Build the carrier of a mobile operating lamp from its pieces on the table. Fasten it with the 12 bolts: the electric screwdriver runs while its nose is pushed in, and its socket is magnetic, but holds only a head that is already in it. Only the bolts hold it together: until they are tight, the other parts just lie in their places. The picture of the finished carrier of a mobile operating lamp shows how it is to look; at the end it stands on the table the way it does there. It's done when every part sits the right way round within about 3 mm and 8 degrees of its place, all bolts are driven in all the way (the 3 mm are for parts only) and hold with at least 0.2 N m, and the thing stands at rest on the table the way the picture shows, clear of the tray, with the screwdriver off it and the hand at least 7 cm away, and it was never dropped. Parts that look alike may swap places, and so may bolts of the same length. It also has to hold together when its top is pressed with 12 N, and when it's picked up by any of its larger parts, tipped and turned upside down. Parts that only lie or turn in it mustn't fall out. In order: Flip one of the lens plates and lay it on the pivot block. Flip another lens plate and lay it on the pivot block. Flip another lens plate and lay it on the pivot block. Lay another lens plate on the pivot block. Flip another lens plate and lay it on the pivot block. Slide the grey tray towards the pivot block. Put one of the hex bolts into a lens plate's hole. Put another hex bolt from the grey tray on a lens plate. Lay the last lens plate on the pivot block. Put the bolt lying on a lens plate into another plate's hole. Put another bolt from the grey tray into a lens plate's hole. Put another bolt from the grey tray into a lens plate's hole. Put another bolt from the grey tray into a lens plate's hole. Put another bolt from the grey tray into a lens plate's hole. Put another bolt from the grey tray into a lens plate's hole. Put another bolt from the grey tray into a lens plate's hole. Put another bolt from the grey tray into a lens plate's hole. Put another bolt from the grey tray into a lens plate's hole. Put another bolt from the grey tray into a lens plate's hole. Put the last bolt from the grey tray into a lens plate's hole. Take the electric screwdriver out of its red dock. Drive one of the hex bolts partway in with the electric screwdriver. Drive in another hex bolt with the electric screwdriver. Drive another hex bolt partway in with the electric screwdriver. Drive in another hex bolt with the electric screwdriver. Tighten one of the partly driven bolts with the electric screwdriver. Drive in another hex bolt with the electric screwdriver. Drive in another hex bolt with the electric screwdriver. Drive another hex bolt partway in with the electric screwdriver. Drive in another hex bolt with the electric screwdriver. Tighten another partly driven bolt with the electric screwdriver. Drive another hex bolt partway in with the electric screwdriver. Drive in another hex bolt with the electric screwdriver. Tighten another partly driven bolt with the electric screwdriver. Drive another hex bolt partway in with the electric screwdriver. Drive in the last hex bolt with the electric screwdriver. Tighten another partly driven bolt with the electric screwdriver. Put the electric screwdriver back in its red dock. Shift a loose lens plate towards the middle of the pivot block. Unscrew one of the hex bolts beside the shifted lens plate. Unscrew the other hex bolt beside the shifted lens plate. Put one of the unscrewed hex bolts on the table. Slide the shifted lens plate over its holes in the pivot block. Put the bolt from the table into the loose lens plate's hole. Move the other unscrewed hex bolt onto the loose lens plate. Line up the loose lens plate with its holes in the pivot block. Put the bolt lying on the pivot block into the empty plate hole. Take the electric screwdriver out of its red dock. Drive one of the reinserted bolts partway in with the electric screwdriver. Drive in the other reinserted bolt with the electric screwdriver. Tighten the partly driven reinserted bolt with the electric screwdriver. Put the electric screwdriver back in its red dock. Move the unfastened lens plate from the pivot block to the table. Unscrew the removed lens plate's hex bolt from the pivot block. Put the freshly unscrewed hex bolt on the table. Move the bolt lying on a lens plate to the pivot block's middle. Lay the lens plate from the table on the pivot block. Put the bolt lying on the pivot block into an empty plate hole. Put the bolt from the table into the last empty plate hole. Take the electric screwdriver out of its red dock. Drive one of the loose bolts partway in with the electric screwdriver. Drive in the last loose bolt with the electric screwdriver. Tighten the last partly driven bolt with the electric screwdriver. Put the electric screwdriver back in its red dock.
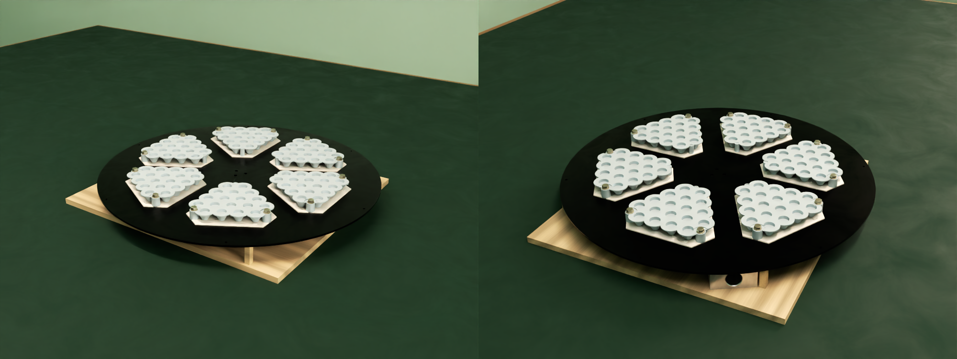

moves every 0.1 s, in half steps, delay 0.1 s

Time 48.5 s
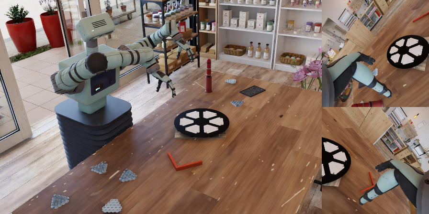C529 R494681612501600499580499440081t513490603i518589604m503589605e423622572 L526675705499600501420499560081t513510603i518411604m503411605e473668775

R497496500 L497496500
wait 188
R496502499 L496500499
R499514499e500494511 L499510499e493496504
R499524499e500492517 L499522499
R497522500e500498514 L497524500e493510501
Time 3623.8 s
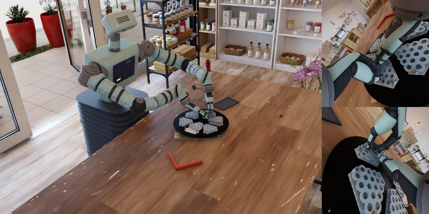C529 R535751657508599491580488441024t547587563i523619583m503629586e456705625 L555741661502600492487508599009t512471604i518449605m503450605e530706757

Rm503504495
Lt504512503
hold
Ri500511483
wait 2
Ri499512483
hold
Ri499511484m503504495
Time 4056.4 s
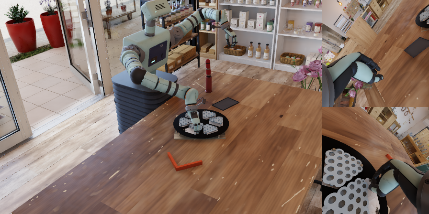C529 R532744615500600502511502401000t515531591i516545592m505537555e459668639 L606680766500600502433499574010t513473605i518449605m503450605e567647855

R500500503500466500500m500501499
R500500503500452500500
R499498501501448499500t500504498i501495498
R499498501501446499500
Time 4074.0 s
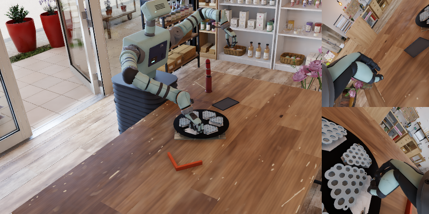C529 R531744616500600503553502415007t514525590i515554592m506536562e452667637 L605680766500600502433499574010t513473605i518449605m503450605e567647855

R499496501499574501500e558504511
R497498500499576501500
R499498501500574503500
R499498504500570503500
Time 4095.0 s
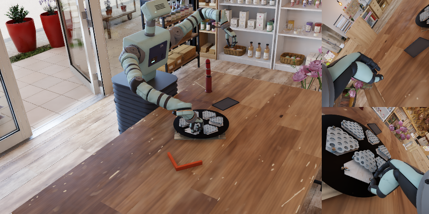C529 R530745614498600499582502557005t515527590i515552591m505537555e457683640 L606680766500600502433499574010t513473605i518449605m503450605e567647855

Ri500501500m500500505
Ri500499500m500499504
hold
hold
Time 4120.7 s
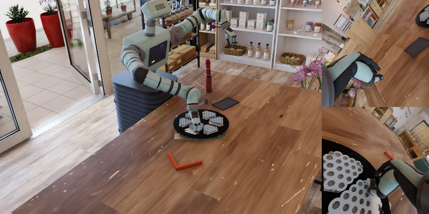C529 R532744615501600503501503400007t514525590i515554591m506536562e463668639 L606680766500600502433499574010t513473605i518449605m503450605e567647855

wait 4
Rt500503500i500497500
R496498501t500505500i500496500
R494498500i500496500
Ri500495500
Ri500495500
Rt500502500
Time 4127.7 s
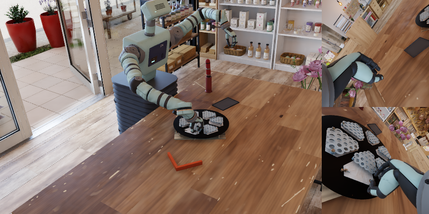C529 R530744615498600499582502557008t514525591i515554592m506537563e457682640 L606680766500600502433499574010t513473605i518449605m503450605e567647855

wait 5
R499496501500506500500
R497498500500522500500
R497498500500540500500
R497496500500560500500
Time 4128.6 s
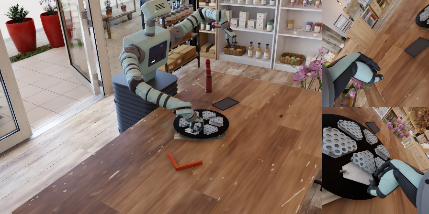C529 R530744615497600499588503547008t514525591i515554592m506537563e453681639 L606680766500600502433499574010t513473605i518449605m503450605e567647855

R496496501500572500500e459462490
R496496501499576499500
R497496500499578499500
R497496500500576497500
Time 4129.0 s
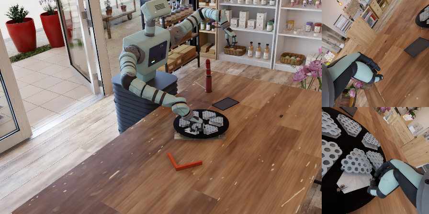C529 R530744615497600500600503493008t514525591i515554592m506537563e446670637 L605680766500600502433499574010t513473605i518449605m503450605e567647855

R497496503501574499500
R497496503500576500500
R499494499500578500500
R499494499499580499500
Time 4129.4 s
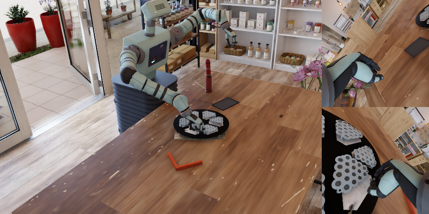C529 R531744616498600503580503440008t514525591i515554592m506537563e448666637 L606680766500600502433499574010t513473605i518449605m503450605e567647855

R499496499497580500500e541504505
R499496499499578501500
R499496501499574501500
R497498503499560501500
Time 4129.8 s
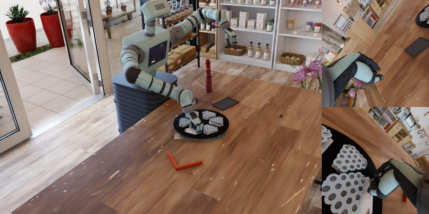C529 R532744615501600503533503405008t514525591i515554592m506537563e457666638 L606680766500600502433499574010t513473605i518449605m503450605e567647855

R497496503499540501500
R499496501500520503500
hold
hold
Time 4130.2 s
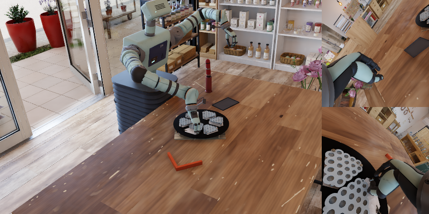C529 R532744615500600502508502400008t514525591i515554592m506537563e461667639 L606680766500600502433499574010t513473605i518449605m503450605e567647855

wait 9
Rt501503500i500497500
R497498500t500505500i500495500
Ri500495500
Rt500503500i501495500
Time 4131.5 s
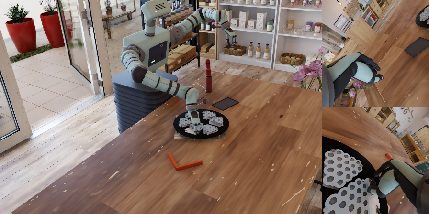C529 R532744615500600502508502400003t514528591i515551592m506537563e461667639 L606680766500600502433499574010t513473605i518449605m503450605e567647855

R499498501i501495500
Rt500502500i500495500
Rt500503500i500495500
Rt500504500i500500499
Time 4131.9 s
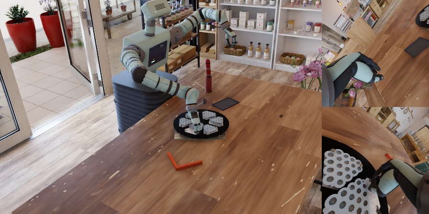C529 R532744615500600502508502400000t514530591i515546593m506537563e461667639 L606680766500600502433499574010t513473605i518449605m503450605e567647855

Rt500504500
Rt501501499i501497498
Rt500502498i501493497m500500498
Rt501502498m500500497
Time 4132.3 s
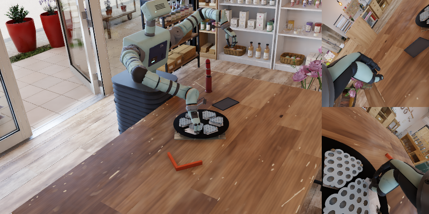C529 R532744615500600502508502400000t515532591i516546592m506537563e461667639 L606680766500600502433499574010t513473605i518449605m503450605e567647855

hold
R499498501m500500497
hold
Rm500500497
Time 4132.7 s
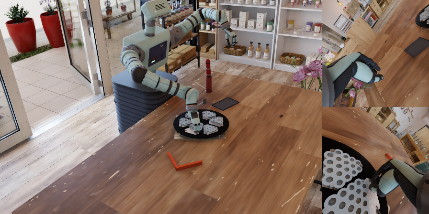C529 R532744615500600502508502400000t515531591i516545592m506537559e461667639 L606680766500600502433499574010t513473605i518449605m503450605e567647855

R497500503
Rm500500497
R499500501500498500500t500504498
R499500501500490500500m500500498
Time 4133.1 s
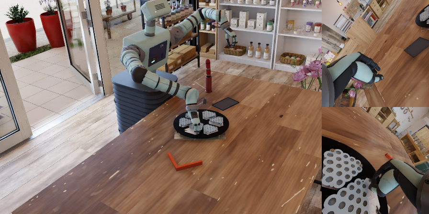C529 R532744615500600502508502400000t515531591i516545592m506537556e461667639 L606680766500600502433499574010t513473605i518449605m503450605e567647855

R497500503500478500500m500501498
R499500501500464500500e480496497
R499500501501456499500i501495498
R499500501501452499500
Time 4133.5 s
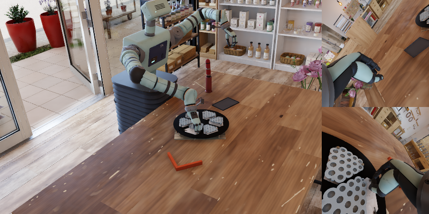C529 R532744615499600502528502404000t514531591i516545592m506538554e456666638 L606680766500600502433499574010t513473605i518449605m503450605e567647855

R500500503499450499500
R499500504499450499500
R497498503500450500500
R497498503500448500500
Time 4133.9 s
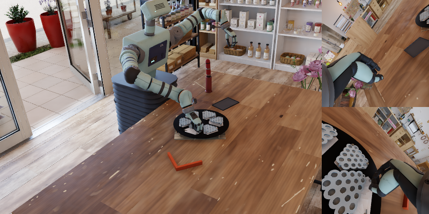C529 R531744615499600502561502421000t514531591i516545592m506538554e450666637 L606680766500600502433499574010t513473605i518449605m503450605e567647855

R497500503501448499500
R497500503501450499500
R497500503500450500500
R497500503500450500500
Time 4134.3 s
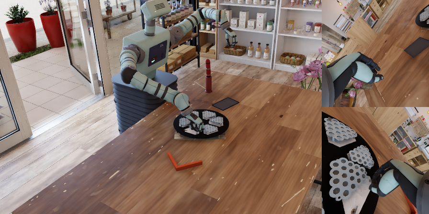C529 R531744616498600502587502450000t514531591i516545592m506538554e447666637 L606680766500600502433499574010t513473605i518449605m503450605e567647855

R496498501500450500500t502504497
R497498500500450500500
R497500500500450500500
R497500503500450500500
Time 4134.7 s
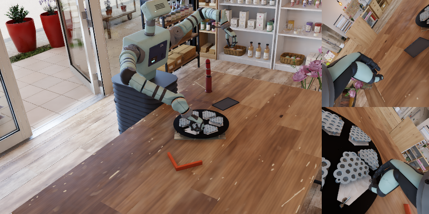C529 R531744616497600500599503486000t515531590i516545593m506538554e447670637 L606680766500600502433499574010t513473605i518449605m503450605e567647855

R496498501501450499500
R496500501501450499500t500504498
R496500501500450500500
R496500501500450500500
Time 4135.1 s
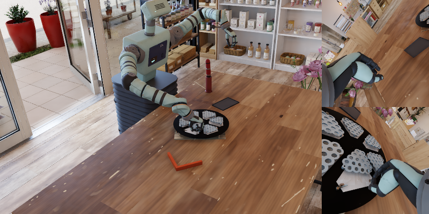C529 R530744615498600500597502524000t515531590i516545593m506538554e450678638 L606680766500600502433499574010t513473605i518449605m503450605e567647855

R496500501500452500500
R497500500500462500500
R497500500500474500500
R497500500500486500500
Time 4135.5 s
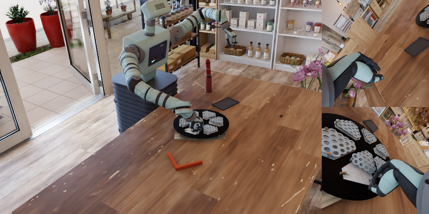C529 R530744615498600499585502553000t515531590i516545592m506538554e456682640 L606680766500600502433499574010t513473605i518449605m503450605e567647855

hold
hold
hold
hold
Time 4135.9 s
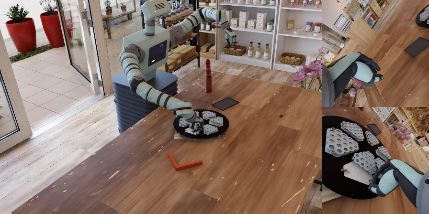C529 R530744615498600499582502557000t515531590i516545592m506538554e457682640 L606680766500600502433499574010t513473605i518449605m503450605e567647855

hold
hold
Rt500502499i500498499
Rt500501500i500499500
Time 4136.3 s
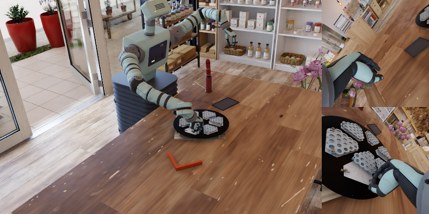C529 R530744615498600499582502557000t515531590i516545592m506538554e457682640 L606680766500600502433499574010t513473605i518449605m503450605e567647855

R497498500t500499500i500501500
Rt500498500i500502500
Rt500497500i500503500
Rt500496500i500504500
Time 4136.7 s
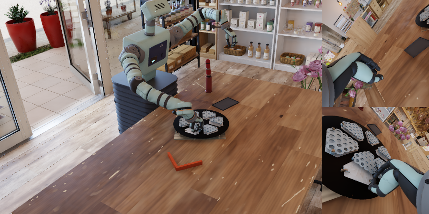C529 R530744615498600499582502557000t515530590i516546592m506538554e457682640 L606680766500600502433499574010t513473605i518449605m503450605e567647855

Rt500494500i499509500m500499503
Rt500497500i499507500m500499506
Rm499499506
Rm499500505
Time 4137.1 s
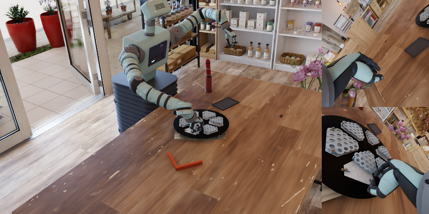C529 R530744615498600499582502557008t515525590i515554592m506537558e457682640 L606680766500600502433499574010t513473605i518449605m503450605e567647855

Ri500500499m500500503
Rm500500502
hold
Rm500500501
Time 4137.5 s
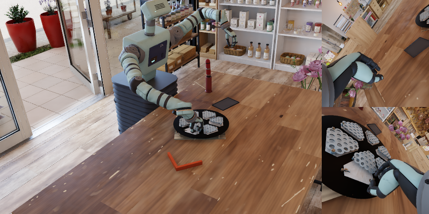C529 R530744615498600499582502557008t515525590i515554591m505537562e457682640 L606680766500600502433499574010t513473605i518449605m503450605e567647855

hold
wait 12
R499498501500510500500
R497498500500526500500
R497496500500544500500
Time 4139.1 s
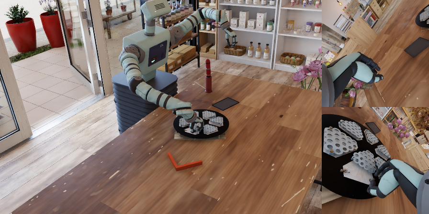C529 R530744615498600499587502549008t515525590i515554591m505537562e455681639 L606680766500600502433499574010t513473605i518449605m503450605e567647855

R496496501500562500500
R496496501500574500500e462458490
R497496500499576499500
R499496501499576499500
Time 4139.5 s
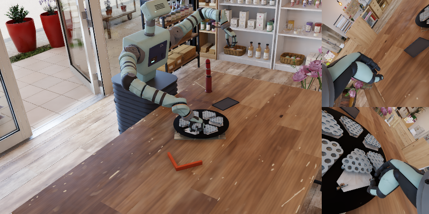C529 R530744615497600500600503498008t515525590i515554591m505537562e446673637 L605680766500600502433499574010t513473605i518449605m503450605e567647855

R500496503500576500500
R499496504500576500500
R499496501500576500500
R499494499499576499500
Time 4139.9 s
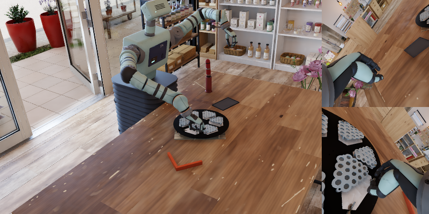C529 R531744616498600502582503443008t515525590i515554591m505537562e448665637 L606680766500600502433499574010t513473605i518449605m503450605e567647855

R500494500499576499500
R499496501499578499500
R499496501499578501500e549504508
R497496500499566501500
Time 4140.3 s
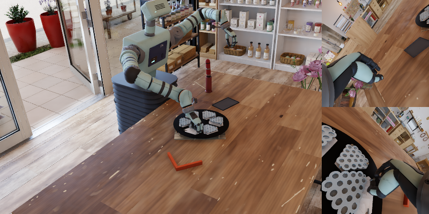C529 R532744616501600503537503407008t515525590i515554591m505537562e455665638 L605680766500600502433499574010t513473605i518449605m503450605e567647855

R499496501499550501500
R499498501500532503500
hold
R497498500499502501500
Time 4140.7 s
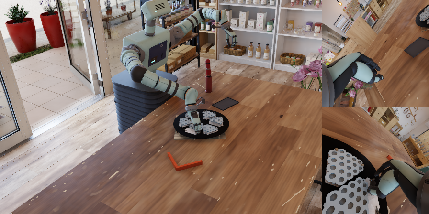C529 R532744616500600503513503401008t515525590i515554591m505537562e460666639 L606680766500600502433499574010t513473605i518449605m503450605e567647855

hold
hold
hold
R499496501
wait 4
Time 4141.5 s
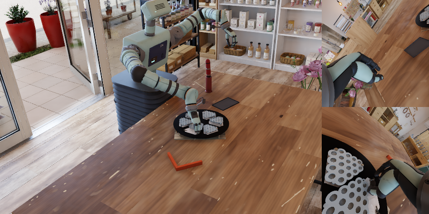C529 R532744615500600502513502401007t515525590i515554591m505537562e460666639 L606680766500600502433499574010t513473605i518449605m503450605e567647855

hold
Rt500501500i500498500
Rt500504500i500496500
R497498500
Ri501496500
Ri501496500
Rt500502500i501496500
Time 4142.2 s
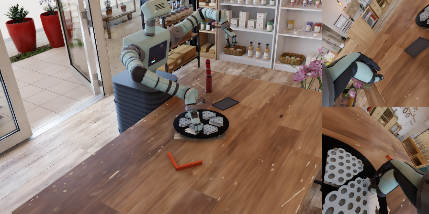C529 R532744615500600502513502401001t515529590i516549591m505537562e460666639 L606680766500600502433499574010t513473605i518449605m503450605e567647855

Rt500502500i500496500
Rt500503500i500496500
Rt500503500i500498500
Rt500504500i500501500
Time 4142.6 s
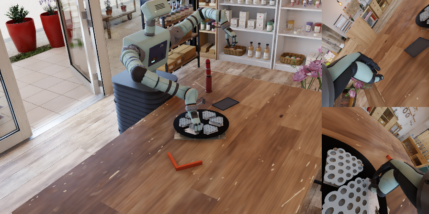C529 R532744615500600502513502401000t515532590i516546592m505537562e460666639 L606680766500600502433499574010t513473605i518449605m503450605e567647855

Rt500501500
Rt500501499i500497499
Rt501502498i501495498m500500497
Ri501495498
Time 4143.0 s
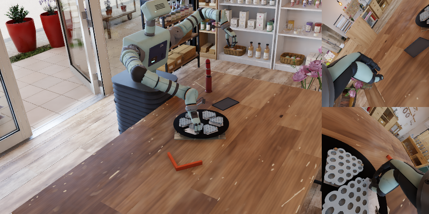C529 R532744615500600502513502401000t515532590i516546592m505537562e460666639 L606680766500600502433499574010t513473605i518449605m503450605e567647855

hold
Rt500504498m500500497
hold
Rm500500497
R499500501m500500497
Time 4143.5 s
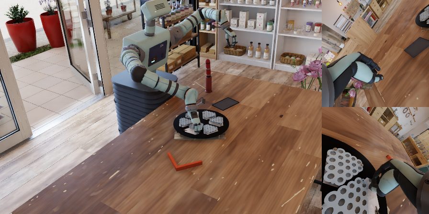C529 R532744615500600502513502401000t515532590i516546592m505537557e460666639 L606680766500600502433499574010t513473605i518449605m503450605e567647855

hold
Rt501503498m500500498
R499498501500490500500m500501499
R500498503500478500500t501504498m500501499
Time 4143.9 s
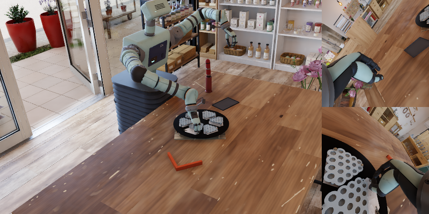C529 R532744615500600502516502401000t515532590i516546592m505537554e460666639 L606680766500600502433499574010t513473605i518449605m503450605e567647855

R497498503500464500500
R496498501501452499500
R499498501501448499500e473496495
R499498501500448500500
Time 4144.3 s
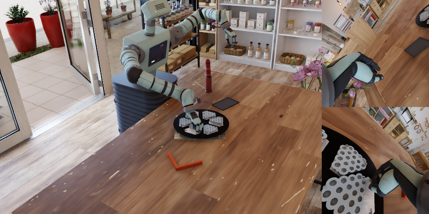C529 R532744616499600502547502412000t515532590i516546592m505538554e454665638 L606680766500600502433499574010t513473605i518449605m503450605e567647855

R497498500500446500500
R497498500500446500500
R497498500501446499500
R497498500501446499500
